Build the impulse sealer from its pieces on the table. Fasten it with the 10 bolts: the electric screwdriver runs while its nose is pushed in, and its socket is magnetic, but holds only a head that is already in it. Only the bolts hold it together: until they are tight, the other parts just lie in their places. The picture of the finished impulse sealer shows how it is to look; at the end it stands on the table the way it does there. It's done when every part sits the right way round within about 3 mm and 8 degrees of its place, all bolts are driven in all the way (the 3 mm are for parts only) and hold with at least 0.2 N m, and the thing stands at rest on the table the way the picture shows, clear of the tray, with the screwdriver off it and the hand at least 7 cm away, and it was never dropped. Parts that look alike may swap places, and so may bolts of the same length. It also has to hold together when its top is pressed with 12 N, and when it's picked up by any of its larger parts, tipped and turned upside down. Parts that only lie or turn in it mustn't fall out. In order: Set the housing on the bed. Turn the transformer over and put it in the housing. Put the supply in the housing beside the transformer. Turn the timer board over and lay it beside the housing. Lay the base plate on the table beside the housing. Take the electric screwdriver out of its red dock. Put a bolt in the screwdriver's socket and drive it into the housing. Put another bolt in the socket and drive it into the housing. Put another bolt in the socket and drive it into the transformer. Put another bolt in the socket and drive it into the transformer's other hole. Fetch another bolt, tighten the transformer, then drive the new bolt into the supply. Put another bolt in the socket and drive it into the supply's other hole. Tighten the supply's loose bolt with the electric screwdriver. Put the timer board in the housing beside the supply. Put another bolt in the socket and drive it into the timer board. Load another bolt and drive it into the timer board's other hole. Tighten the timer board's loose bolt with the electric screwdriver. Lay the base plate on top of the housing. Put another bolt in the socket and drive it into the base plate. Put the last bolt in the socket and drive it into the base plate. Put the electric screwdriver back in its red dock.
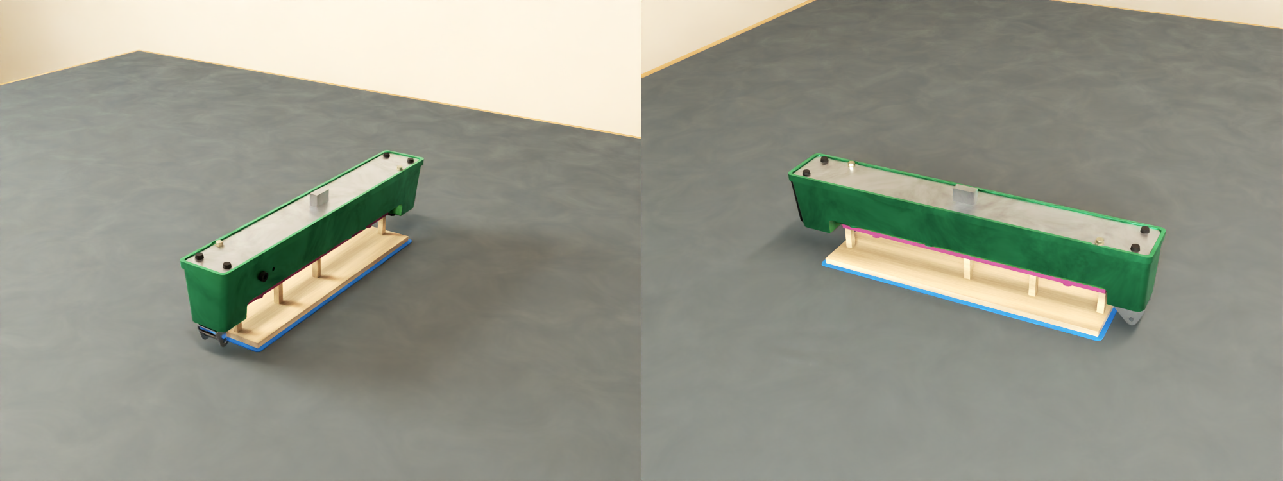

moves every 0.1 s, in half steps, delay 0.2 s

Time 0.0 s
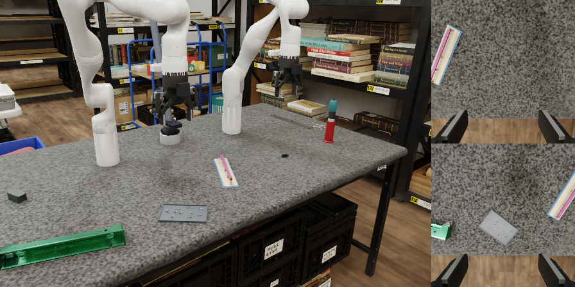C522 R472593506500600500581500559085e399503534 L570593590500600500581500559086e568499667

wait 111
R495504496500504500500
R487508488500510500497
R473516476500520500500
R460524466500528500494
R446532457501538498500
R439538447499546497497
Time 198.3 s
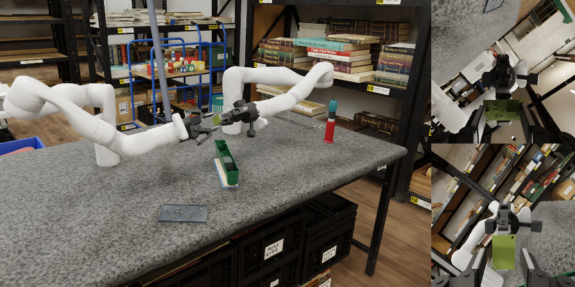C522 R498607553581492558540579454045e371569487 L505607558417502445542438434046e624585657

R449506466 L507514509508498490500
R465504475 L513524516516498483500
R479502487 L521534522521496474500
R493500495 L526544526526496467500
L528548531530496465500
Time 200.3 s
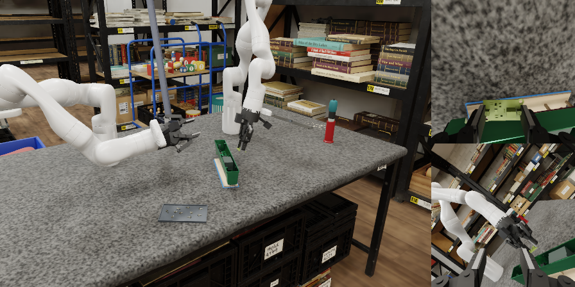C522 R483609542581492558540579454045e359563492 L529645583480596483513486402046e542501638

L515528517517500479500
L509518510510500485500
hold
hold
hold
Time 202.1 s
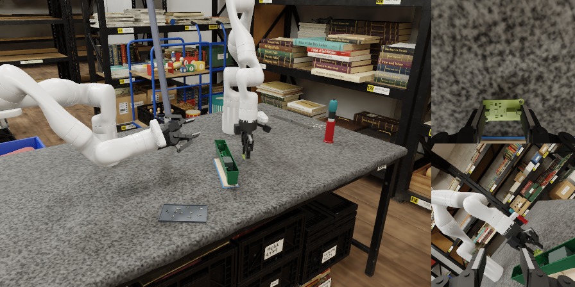C522 R483609542581492558540579454045e359563492 L534655588499600500514500401046e525506625

L499516502499500502500
L500510500
L500506500
hold
hold
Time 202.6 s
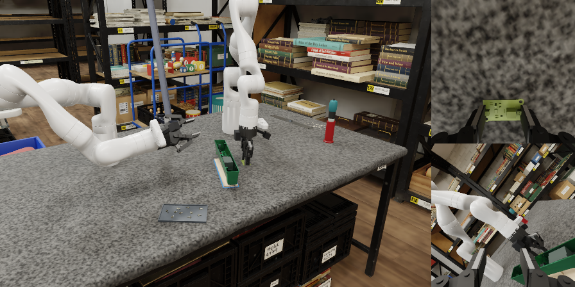C522 R483609542581492558540579454045e359563492 L533661588498600499513500401046e528510621

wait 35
L500504500500500500514
L500504500500500500506
L500502500
hold
L500498500500500500503
L500480500
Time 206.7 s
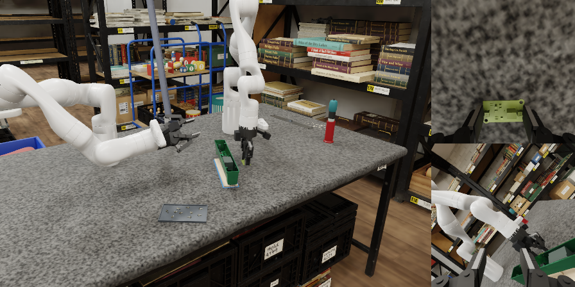C522 R483609542581492558540579454045e359563492 L533661588498600499513500401052e528510621

L498456499
L501438503498498499500
L505438513500494500493
L515438532500486500500
L526440554502478501487
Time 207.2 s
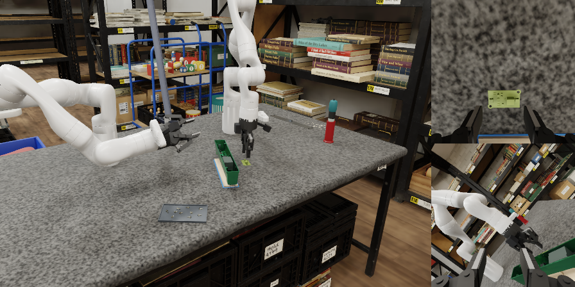C522 R483609542581492558540579454045e359563492 L534652589498600499514499401054e527505627

L532440569502470501500
L536442575502466501493
L537446580503466499500
L537448580503466499495
L536452582500464500500
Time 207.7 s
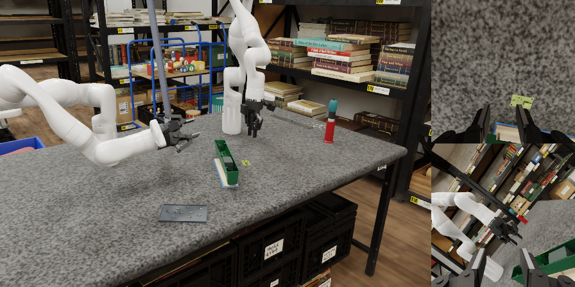C522 R482609542581492558540579454045e359563492 L541636605498600499538500407035e526494648

L540458583500464500496
L541466586503464499500
L541472586503464499500
L541478590503464499500
L541484590503466499500
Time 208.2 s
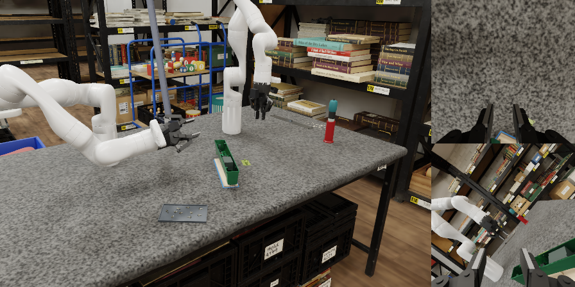C522 R483609542581492558540579454045e359563492 L551624627498600498566500425026e526488674

L542490593503466499500
L544496593503464499503
L543498595502464501500
L545500596503464499500
L545502596503466499495
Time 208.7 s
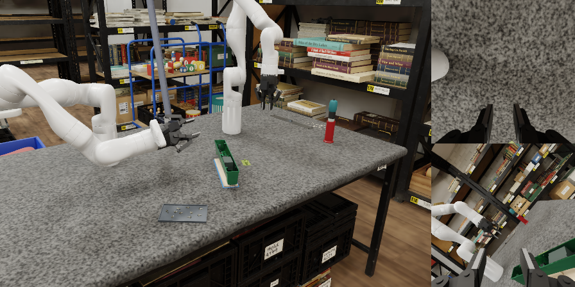C522 R483609542581492558540579454045e359563492 L562621651499600498586500450030e523488693

L546502594503464499500
L546500594503464499500
L548498595503464499500
L548502595504466500500
L547508592504466500500
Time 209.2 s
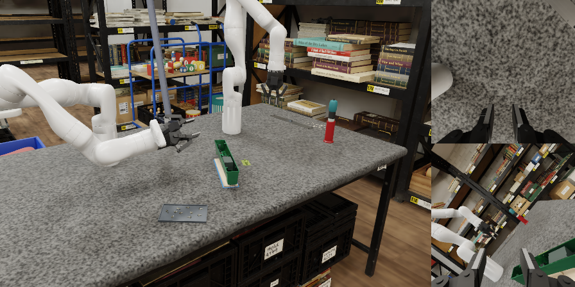C522 R483609542581492558540579454045e359563492 L573621677499600498598501480024e519488697

L545512585503468499500
L539516579503470499500
L536520575503470499500e588510438
L537526580503468499500
L540532583503468499500
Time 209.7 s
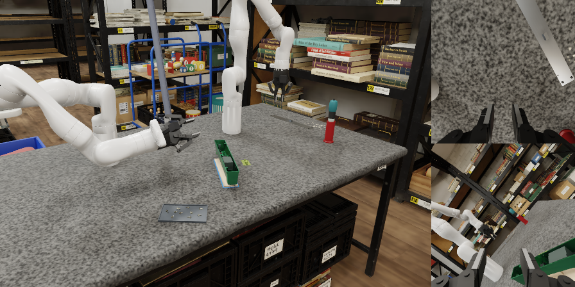C522 R483609542581492558540579454045e359563492 L584624699499600499600501510024e532488679

L539538585503466499500
L537544584501464498500
L537548584501464498500
L538548582501466498500
L533542574501470498500
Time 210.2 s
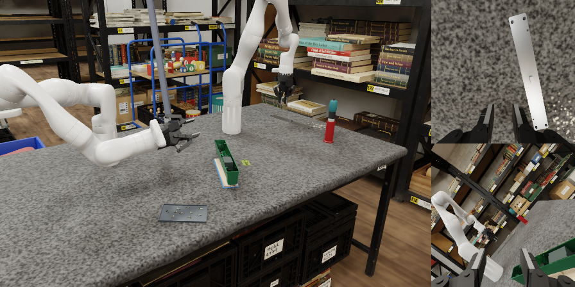C522 R482609542581492558540579454045e359563492 L594634721499600500591501540024e563496674

L527536561501474498500
L520524541501482498500
L512514524501490498500
L506506511
hold
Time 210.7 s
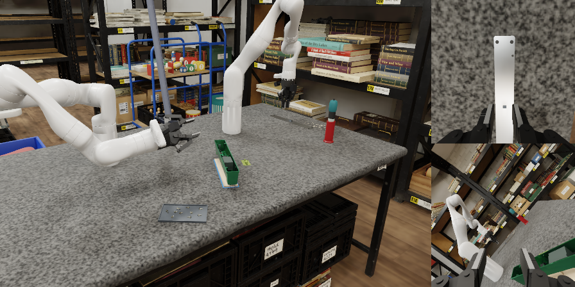C522 R483609542581492558540579454045e359563492 L601643737499600500580501560024e585508683

hold
hold
hold
hold
hold
hold
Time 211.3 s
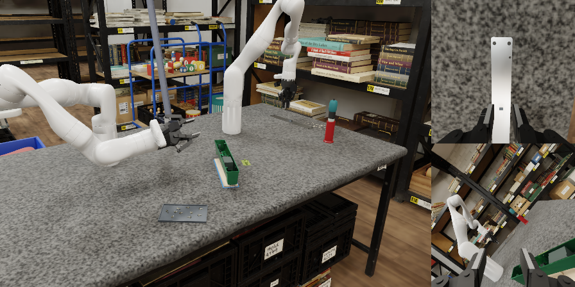C522 R483609542581492558540579454045e359563492 L602644738500600500579500561024e586508685

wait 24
L501500498
L503502493
L508508486
L517516474
L523524464
L523530460502502501500
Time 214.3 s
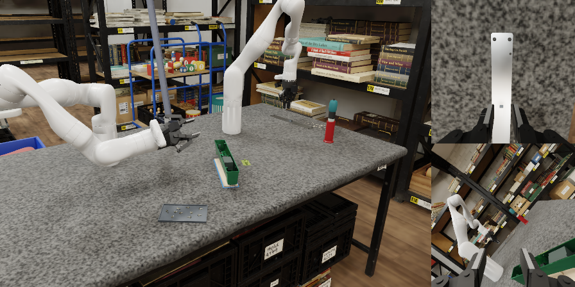C522 R483609542581492558540579454045e359563492 L603645736500600500579500561024e586509684

L520534467
L513536479
L506538491
L501536498
L500530500
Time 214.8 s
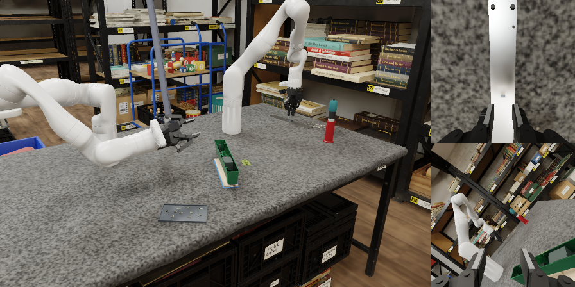C522 R483609542581492558540579454045e359563492 L608654728499600501580500560024e592513679

L500520500
L500512500
hold
L499500502
L499498502500500500476
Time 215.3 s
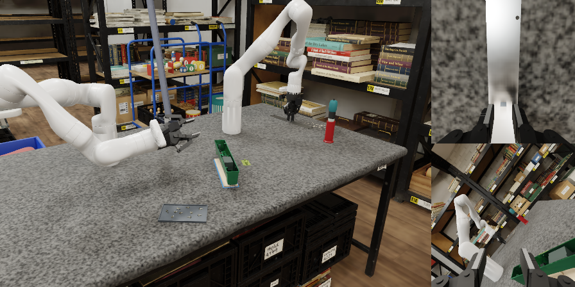C522 R483609542581492558540579454045e359563492 L608660728500600501580500560024e596517682

hold
hold
hold
hold
hold
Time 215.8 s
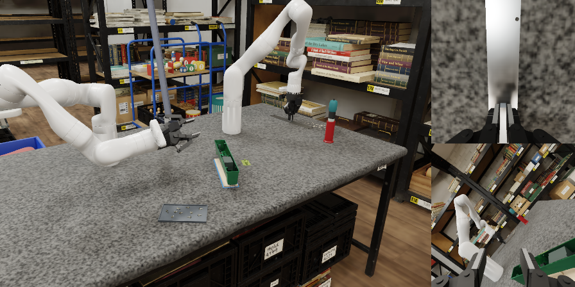C522 R483609542581492558540579454045e359563492 L608660728500600501580500560008e596517682

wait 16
R498500499 L500496500
R493496495 L500488500
R484492487 L500474500
R470488477 L499454497500502500500
R458484470 L493440491500506500500
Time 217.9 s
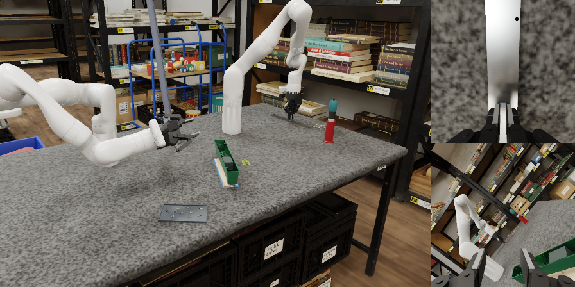C522 R482608542581492558540579454045e358563492 L608658728500600501580500560007e595516682

R448478464 L483432478499514502500
R445476460 L468432461499526502500
R450480463 L458430449500534500500
R462484472 L451430439499538502500
R475490481 L450430437499540502500
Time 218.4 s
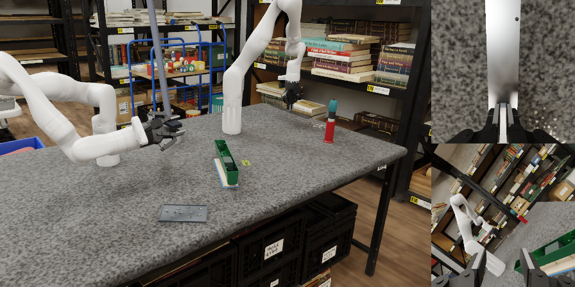C522 R469603533582493557540579453045e350555498 L603641722500600501588500548007e581505675

R487494488 L449434438501538503500
L454440444501534503500
R498500499 L458446449499532502500
L462450454499530502500
R500500500 L464454455499528502500
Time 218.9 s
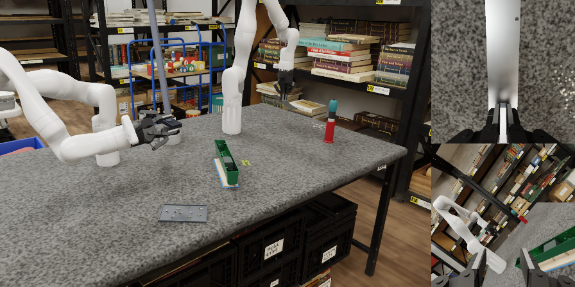C522 R464601529581493558540579454045e346552501 L591624706501600501599499517007e547491672

L467454459499526502500
L463448453499530502500e410508606
L456438443499536502500
L449430438501538503500
L448428438501540503500
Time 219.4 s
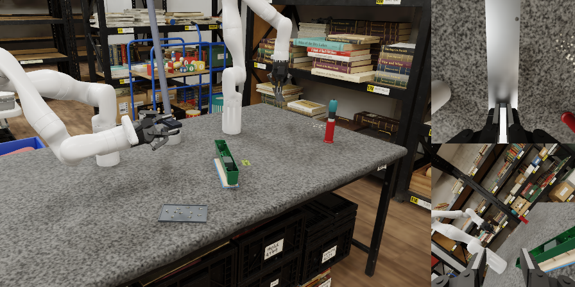C522 R464602529581492558540579454045e346552501 L581611694500600500599500490007e517488696

L448430436499540502500
L449434434499540502500
L446446431499542502500
L441460426498542504500e511510532
L437476422498540504500
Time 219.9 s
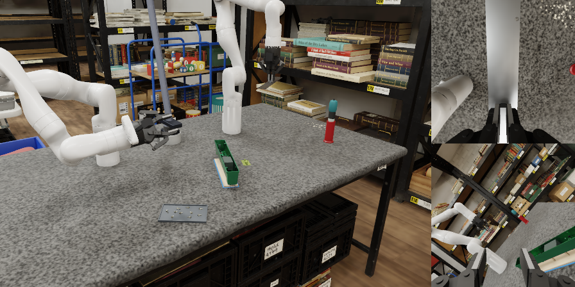C522 R464601529581492558540579454045e347552501 L567593678501600501589500455007e502495718

L432490418498540504500
L431500416499540502500
L431502416499540502500
L429500415499542502500e541486478
L430500413497542503500
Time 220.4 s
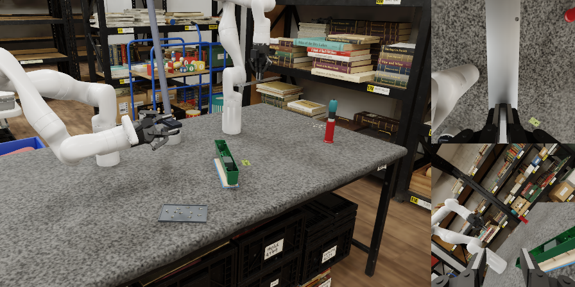C522 R464601529581493558540579454045e347552501 L551589658501600501567500426007e507495722

L429500415497540503500
L431500416499540502500
L429500415499540502500
L429500415499540502500
L429500415499540502500
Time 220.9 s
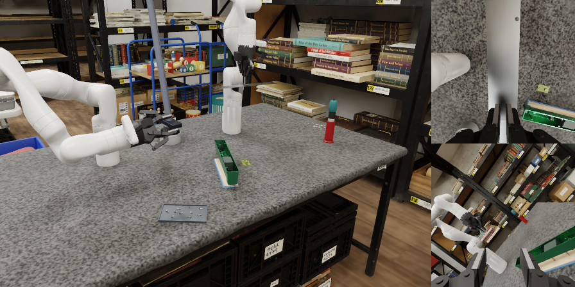C522 R464601529581493558540579454045e347552501 L533589636501600501536501407007e517491712

L431500414499540502500
L431498416499540502500
L433498416497540501500
L432500418497540501500
L432502418499540502500
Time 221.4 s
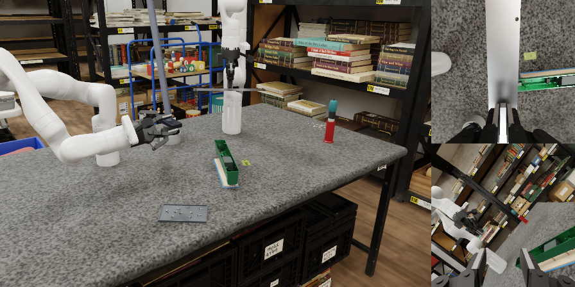C522 R464601529581493558540579454045e347552501 L514588613500600501500501400007e524488690

L429500419499540502500
L432500418497540501500
L432500418497540501500
L433500416500540500500
L441514428500538500500
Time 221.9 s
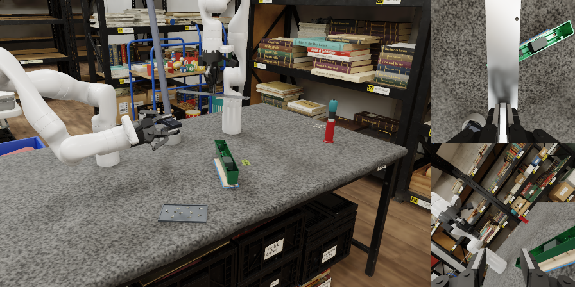C522 R464601529581493558540579454045e347552501 L496588592500600500463500407007e525489665

L456538448498538499500
L475568471497540501500
L490588487497540501500
L501604498499538502500
L504606502499538502500
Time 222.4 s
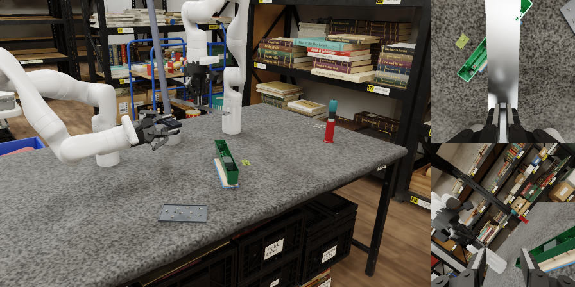C522 R464601529581493558540579454045e347552501 L484598577500600500432500427007e522496643

L504608502498538499500
L501606503498540499500
L501606503497540501500
L504602502499538502500
L504596502500536500500
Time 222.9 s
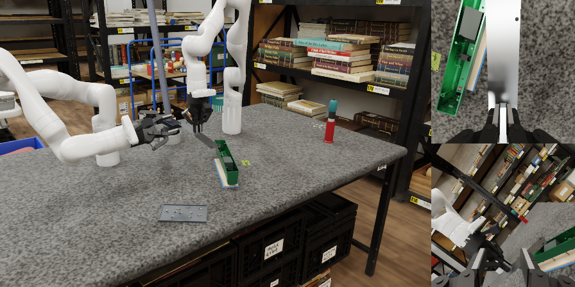C522 R464601529581492558540579454045e346552501 L484627577500600500410501456007e522502631

L503586503498532499500
L501566503497524501500
L503542503500516500500
L502520501500508500500
L501508503
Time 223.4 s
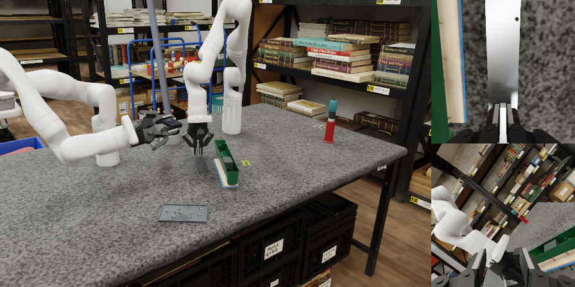C522 R464602529581492558540579454045e346552501 L484649577500600500401500483007e521512618

hold
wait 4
L500500500
hold
L500504500
L500512500
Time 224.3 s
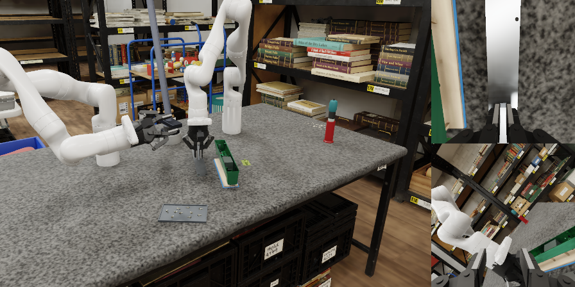C522 R464602529581492558540579454045e346552501 L485651577500600500401500486007e521513616

L500522500
L500532500502500501500
L500536500
L500530500
L500516500
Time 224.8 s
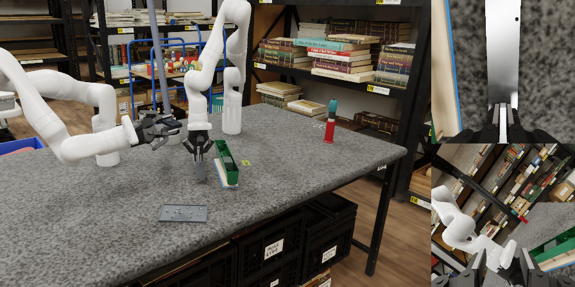C522 R464602529581492558540579454045e346552501 L485656577500600501401500485007e520516614

L502510501
L500506500
hold
hold
hold
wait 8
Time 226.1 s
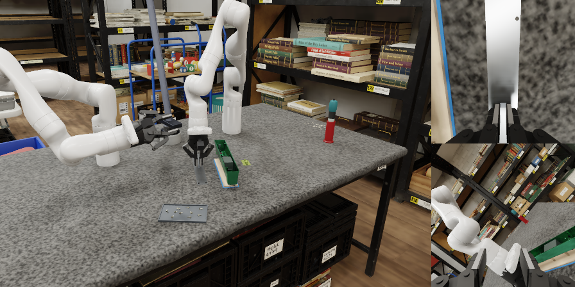C522 R464601529581492558540579454045e346552501 L484660577500600500401500486007e519518611

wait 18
L500502500502500501504
hold
L500504500502500501514
L500504500502500501504
hold
L500498500
L501486503500500500503
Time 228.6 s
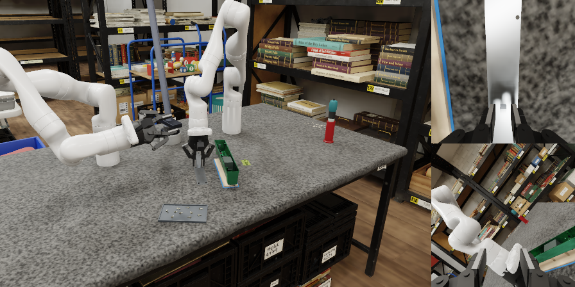C522 R464601529581492558540579454045e346552501 L485660577499600501401499486022e519518611

L501464503
L502444501500500500514
L504436502501496498500
L515432506501490498505
L528428516500482500500
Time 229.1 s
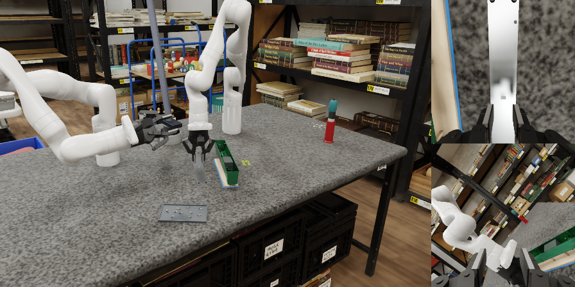C522 R464601529581492558540579454045e346552501 L485654578499600501401499486026e521515615

L547424521500472500506
L554422526500468500500
L560422529502466501507
L563422530502464501500
L561422529502464501506
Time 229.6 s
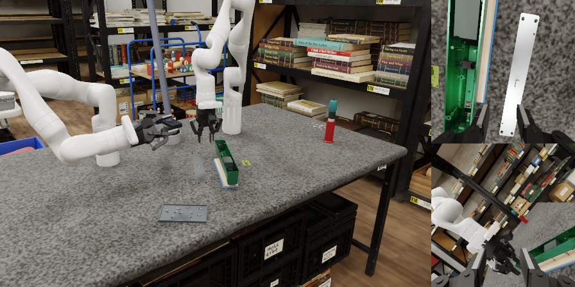C522 R464602529581492558540579454045e346552501 L493634582500600500406500467036e527502631

L560422529503464499500
L561424529503464499505
L563426530500464500500
L567434532502464501505
L569442532503466499500
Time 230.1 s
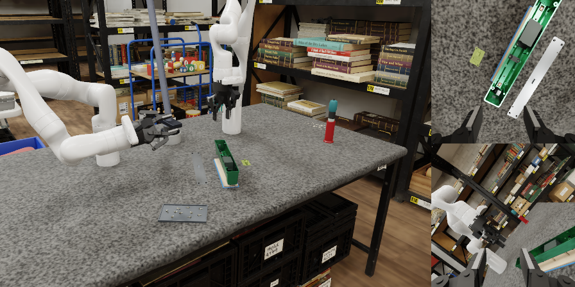C522 R464602529581492558540579454045e346552501 L509613590499600500421500438054e531493654

L573452532503466499500
L576460535502464501500
L582468538500464500504
L583476540501464498500
L585484541503464499500
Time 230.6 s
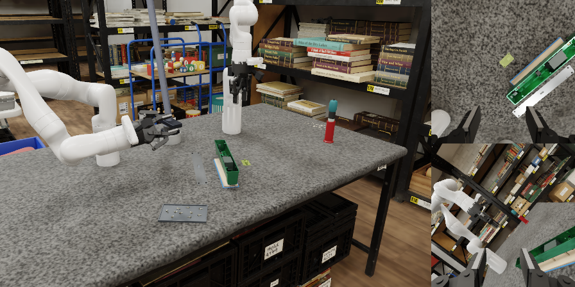C522 R464602529581492558540579454045e346552501 L528598599499600500445500416059e530489671

L589492542502466501500
L591496546500466500500
L593500547501464498500
L594500545501464498500
L594500545501464498500
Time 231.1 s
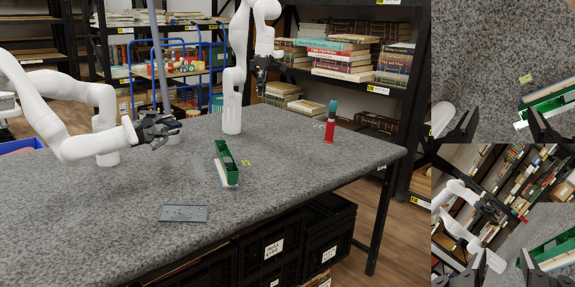C522 R464601529581492558540579454045e346552501 L551594610499600500475500403063e528488680

L594500545500466500500
L592502544500466500500
L595502543501464498500
L593502542503464499500
L594502545503464499500
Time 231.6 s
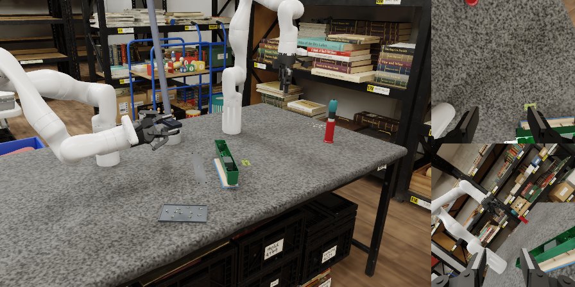C522 R464601529581492558540579454045e346552501 L576594622499600500508500400063e530488680

L592504544500466500500
L592508544498466499500
L590512543501464498500
L592512544501464498500
L590512543501466498500e559514483
